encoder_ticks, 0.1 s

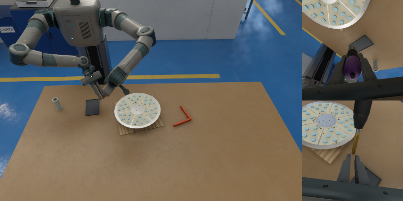R joints 92 4 -114 116 35 -64 -88, 549 167 114, 52 42 -74, 65 -76 3, 12. L joints 99 37 -104 70 133 -95 -86, 625 232 242, -43 -37 -82, 84 -50 -21, 35. Torso joints 682. Base. Camera 1496 468 1109, -67 2 -74, 3 100 0
3093,2097,756,3366,2444,1322,1043,12,3177,2472,860,2846,3556,966,1071,35,682,0,0,2048

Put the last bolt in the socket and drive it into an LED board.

3094,2099,756,3371,2443,1321,1045,12,3178,2471,861,2843,3558,963,1069,0,682,0,0,2048
